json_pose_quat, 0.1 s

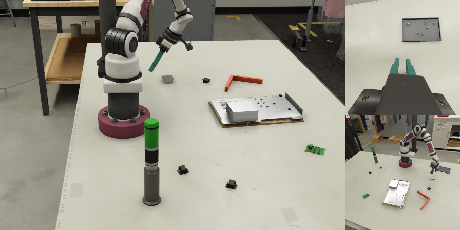R 118 366 819, -48 8 -87, 25 97 -5, 18. Camera 1 -1324 1496, 11 88 -47, 99 -11 2
{"arm": {"position": [0.118, 0.366, 0.819], "rotation": [0.253, -0.131, -0.958, -0.007], "gripper": 0.018}}

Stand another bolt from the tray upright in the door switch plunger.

{"arm": {"position": [0.079, 0.397, 0.816], "rotation": [0.240, -0.154, -0.958, -0.021]}}
